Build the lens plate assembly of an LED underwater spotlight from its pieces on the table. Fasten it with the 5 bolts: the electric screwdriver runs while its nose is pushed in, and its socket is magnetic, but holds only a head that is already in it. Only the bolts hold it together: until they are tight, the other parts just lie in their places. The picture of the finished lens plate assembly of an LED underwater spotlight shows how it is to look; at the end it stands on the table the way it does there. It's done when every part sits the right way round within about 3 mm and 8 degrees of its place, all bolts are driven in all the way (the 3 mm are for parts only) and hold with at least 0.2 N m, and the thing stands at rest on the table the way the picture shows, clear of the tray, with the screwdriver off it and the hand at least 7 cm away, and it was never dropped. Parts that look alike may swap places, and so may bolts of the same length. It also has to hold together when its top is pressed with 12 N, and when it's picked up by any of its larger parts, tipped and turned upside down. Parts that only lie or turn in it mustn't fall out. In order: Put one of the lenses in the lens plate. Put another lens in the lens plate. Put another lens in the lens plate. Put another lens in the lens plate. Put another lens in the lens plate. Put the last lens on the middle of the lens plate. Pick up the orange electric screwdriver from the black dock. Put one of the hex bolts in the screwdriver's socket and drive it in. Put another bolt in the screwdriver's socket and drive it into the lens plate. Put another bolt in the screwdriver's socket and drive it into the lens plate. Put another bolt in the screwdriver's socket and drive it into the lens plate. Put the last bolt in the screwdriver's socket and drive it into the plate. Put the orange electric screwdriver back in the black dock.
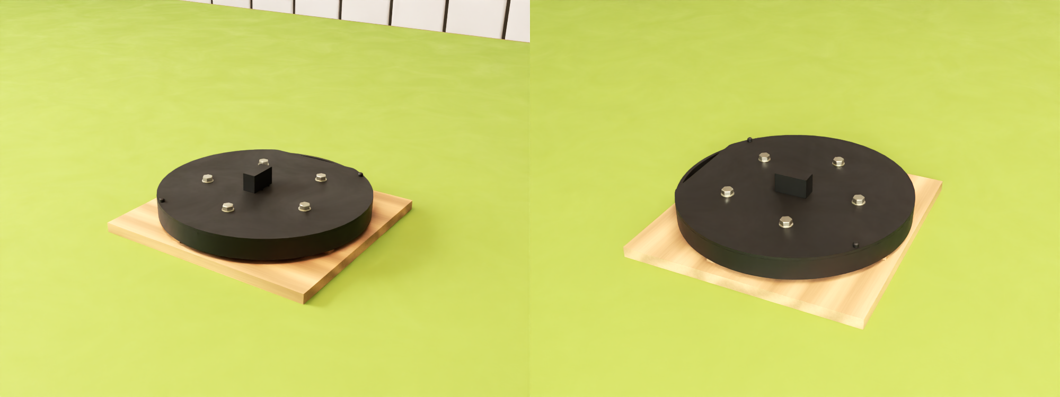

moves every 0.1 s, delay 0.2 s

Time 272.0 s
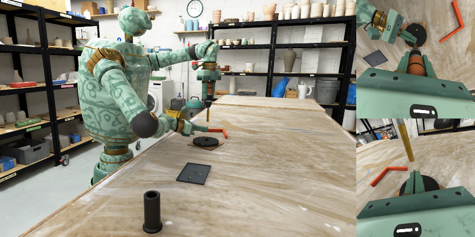C513 R535576523593521529530500405002e472548437 L535539523500600500582500557032e525481595

L499505500
R499499500
hold
hold
hold
hold
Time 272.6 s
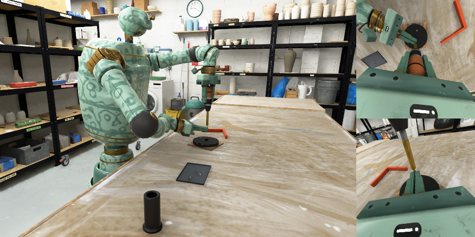C513 R535576523593521529530500405002e472548437 L534542523500600500582500557032e526484595

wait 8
L499500500
L499501500
L499502500
L500503500
L500504500
L499505501
L499505501
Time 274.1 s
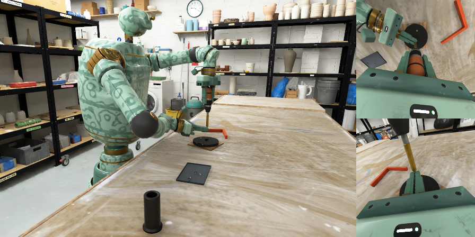C513 R535576523593522529530500405002e472548437 L535544523500600500582500557032e526485595

L499505501
L499505500
L499504500
hold
hold
